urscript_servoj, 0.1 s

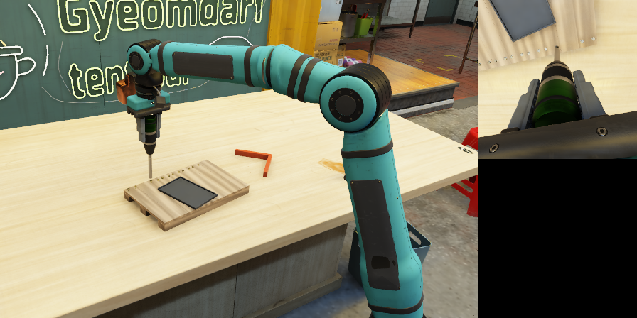R joints -22 16 82 0 81 15, 771 280 183, 2 0 -100, -11 99 0, 38. Base. Camera -257 784 725, 68 -56 -47, -60 -80 7
servoj([-0.3761, 0.2793, 1.4252, -0.0043, 1.4189, 0.2652])
rq_move(168)
set_base([0.000, 0.000, 0.0000])

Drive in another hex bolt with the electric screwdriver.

servoj([-0.3783, 0.2829, 1.4258, -0.0053, 1.4284, 0.2677])
rq_move(205)
